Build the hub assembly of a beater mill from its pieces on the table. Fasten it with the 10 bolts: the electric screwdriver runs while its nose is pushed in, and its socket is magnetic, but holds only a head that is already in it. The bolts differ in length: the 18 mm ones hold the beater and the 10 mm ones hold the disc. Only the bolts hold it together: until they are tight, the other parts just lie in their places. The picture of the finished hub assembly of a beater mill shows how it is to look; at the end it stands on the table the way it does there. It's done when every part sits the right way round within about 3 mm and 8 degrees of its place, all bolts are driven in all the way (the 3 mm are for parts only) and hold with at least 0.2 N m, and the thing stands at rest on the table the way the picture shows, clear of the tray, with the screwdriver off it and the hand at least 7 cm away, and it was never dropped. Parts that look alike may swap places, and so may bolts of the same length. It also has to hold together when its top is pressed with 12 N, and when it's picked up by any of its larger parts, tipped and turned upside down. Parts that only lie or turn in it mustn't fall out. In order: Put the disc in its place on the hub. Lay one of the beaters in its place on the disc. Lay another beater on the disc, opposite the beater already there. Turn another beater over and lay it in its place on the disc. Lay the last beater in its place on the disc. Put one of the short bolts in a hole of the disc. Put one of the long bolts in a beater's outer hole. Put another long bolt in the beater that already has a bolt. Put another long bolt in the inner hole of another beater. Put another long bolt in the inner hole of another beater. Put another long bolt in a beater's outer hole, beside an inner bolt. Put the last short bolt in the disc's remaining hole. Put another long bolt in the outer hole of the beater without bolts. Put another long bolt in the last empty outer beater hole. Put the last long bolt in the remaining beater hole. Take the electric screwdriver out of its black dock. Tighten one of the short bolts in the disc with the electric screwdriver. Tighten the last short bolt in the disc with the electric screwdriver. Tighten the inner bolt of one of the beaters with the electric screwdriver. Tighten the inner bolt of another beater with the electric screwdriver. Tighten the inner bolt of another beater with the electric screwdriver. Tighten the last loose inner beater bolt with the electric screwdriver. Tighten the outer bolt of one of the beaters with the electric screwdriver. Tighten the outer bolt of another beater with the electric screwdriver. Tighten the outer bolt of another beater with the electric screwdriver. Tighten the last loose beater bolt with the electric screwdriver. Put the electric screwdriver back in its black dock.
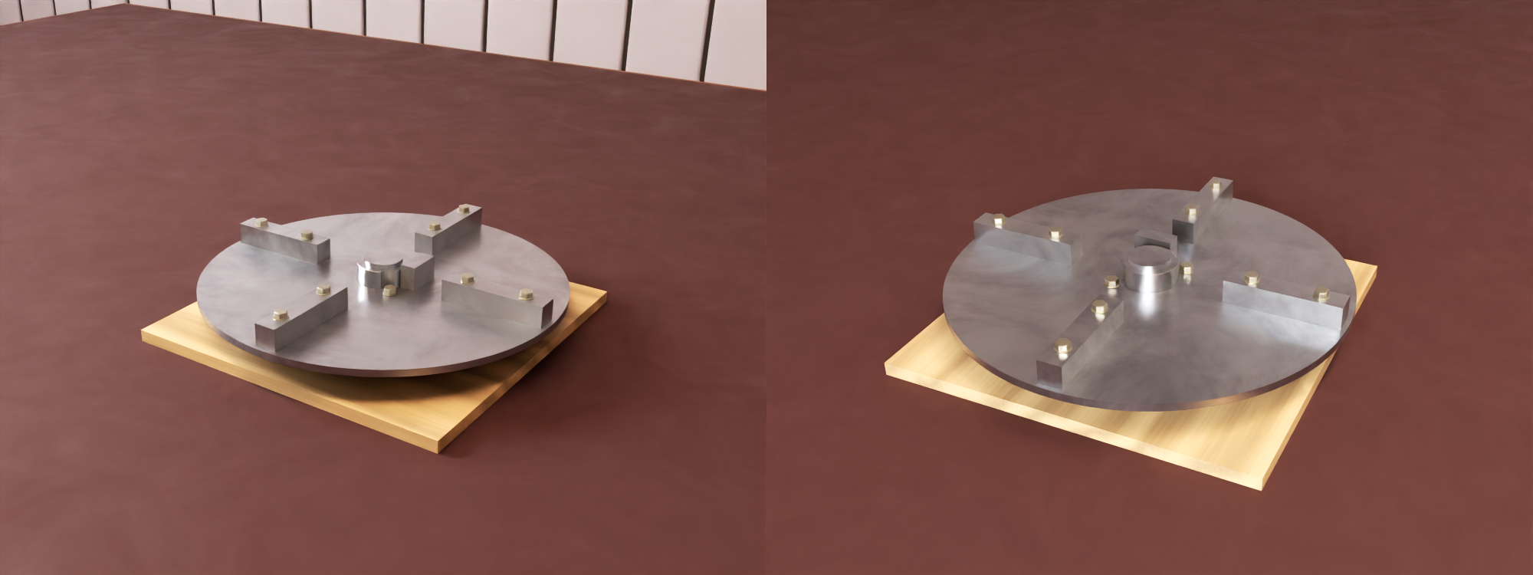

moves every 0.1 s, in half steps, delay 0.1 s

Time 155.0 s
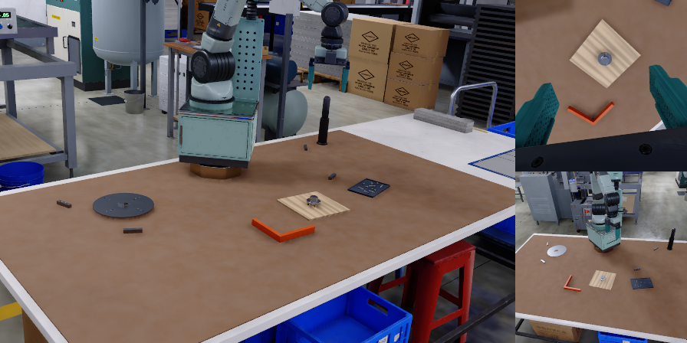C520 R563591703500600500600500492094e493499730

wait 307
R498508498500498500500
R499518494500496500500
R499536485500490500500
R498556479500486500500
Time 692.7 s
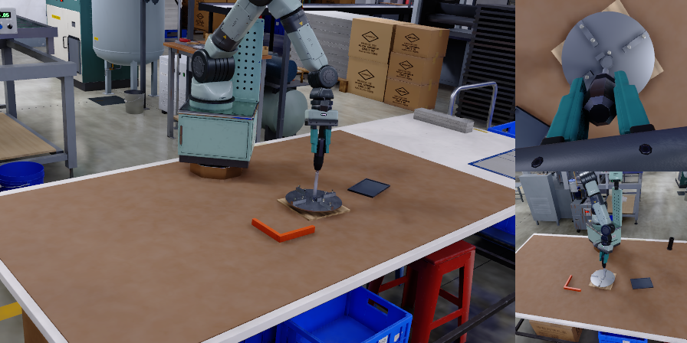C520 R560637681504596472401500485029e508516704

hold
hold
hold
hold
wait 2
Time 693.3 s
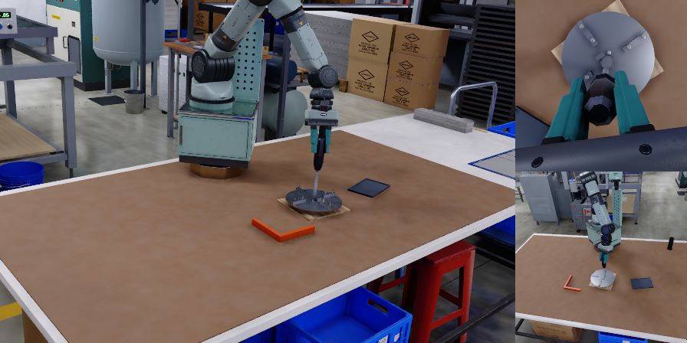C520 R560637681504596472401500485029e508516704

hold
hold
hold
hold
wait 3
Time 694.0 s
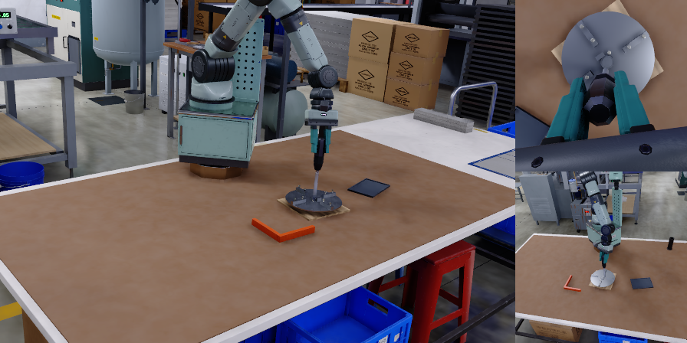C520 R560637681504596472401500485029e508516704

hold
hold
hold
hold
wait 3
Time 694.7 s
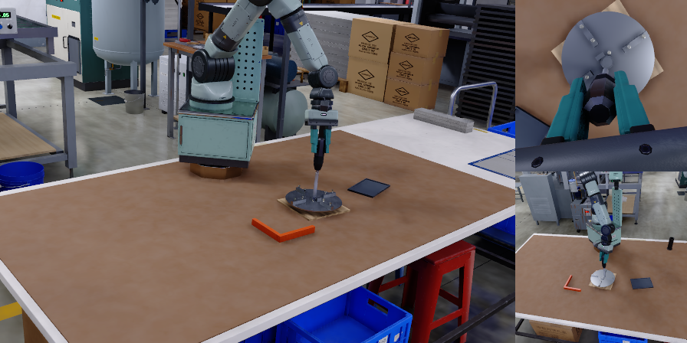C520 R561637681504596472401500485029e508516704

hold
hold
hold
hold
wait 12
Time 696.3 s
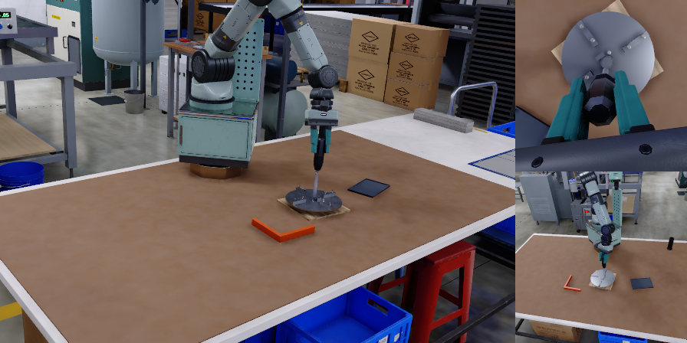C520 R560637681504596472401500485029e508516704

hold
hold
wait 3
R500502500
R500494500
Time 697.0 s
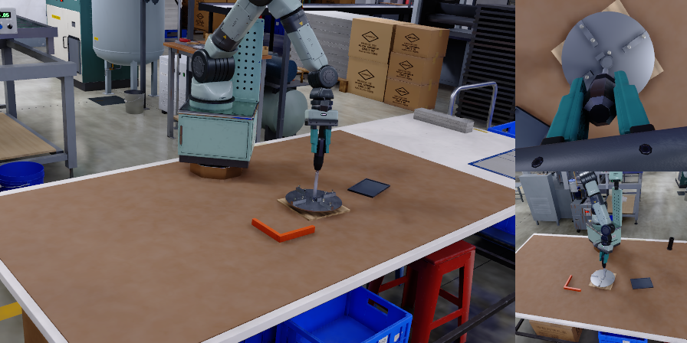C520 R560637681504596472401500485029e508516704

R500486500
R500478500
R500472500
R498480498
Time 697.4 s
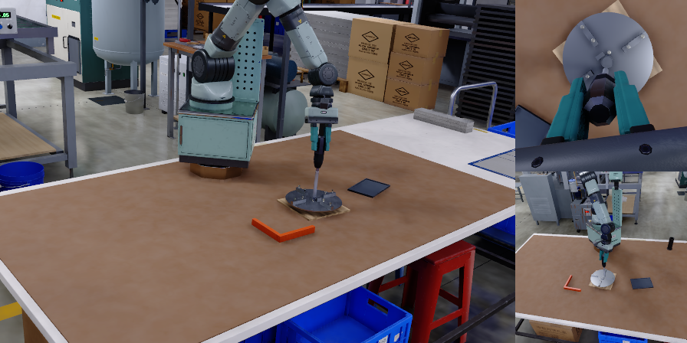C520 R560634681504596472401500485029e507514705

R497486493
R497488487
R494492480
R491496474
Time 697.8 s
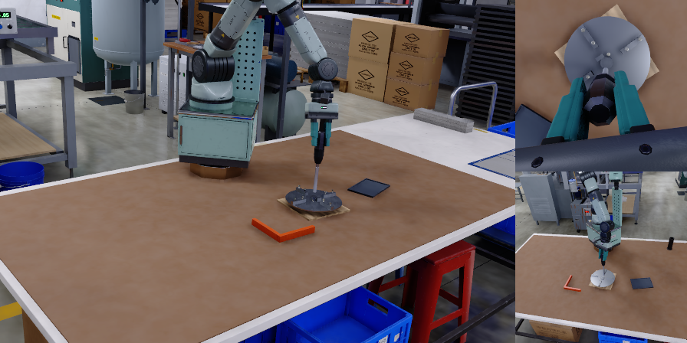C520 R560630680504596472401500485029e504513706

R492502478
R495506487
R497506493
R498504498
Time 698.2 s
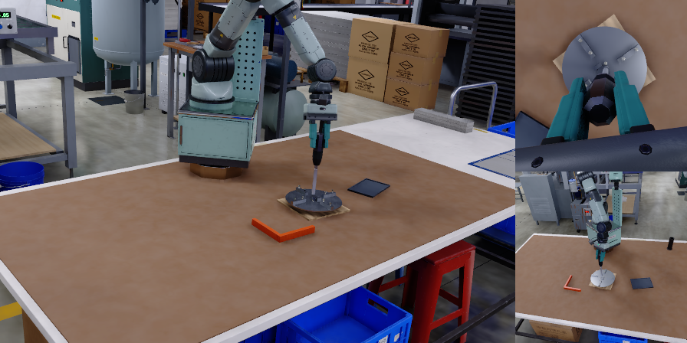C520 R558631675504596472401500485029e503513704

hold
hold
hold
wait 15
R501500496
